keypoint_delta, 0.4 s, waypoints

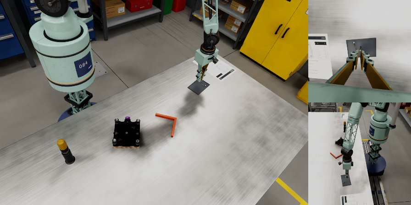R 410 937 1038, 9 99 6, -82 10 -56, 8. Base. Camera 1011, 7 76 64, 100 -9 0

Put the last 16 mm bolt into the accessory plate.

R398480420461504455483493454 B500500500
